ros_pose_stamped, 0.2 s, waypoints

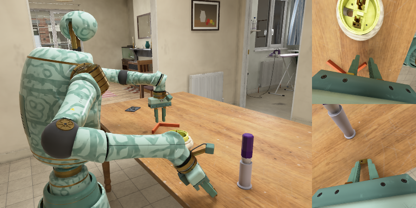R 342 -588 33, 57 -20 -80, -36 -93 -2, 23. L 466 -82 98, 0 0 -100, -98 18 0, 27. Base. Camera -106 -1048 486, 48 84 -26, 86 -50 -4
right_pose: {position: {x: 0.3416, y: -0.5884, z: 0.0327}, orientation: {x: 0.932, y: -0.175, z: 0.314, w: 0.047}}
right_gripper: {position: 0.0225}
left_pose: {position: {x: 0.4663, y: -0.0825, z: 0.0978}, orientation: {x: -0.641, y: 0.768, z: -0.001, w: 0.001}}
left_gripper: {position: 0.0266}
base: {forward: 0.0000, left: 0.0000, turn_left: 0.000}

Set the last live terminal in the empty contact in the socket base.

right_pose: {position: {x: 0.3577, y: -0.5648, z: 0.0616}, orientation: {x: 0.872, y: -0.405, z: 0.213, w: -0.171}}
right_gripper: {position: 0.0174}
left_pose: {position: {x: 0.4663, y: -0.0824, z: 0.0978}, orientation: {x: -0.639, y: 0.770, z: 0.000, w: -0.001}}
base: {forward: -0.0001, left: 0.0003, turn_left: 0.000}
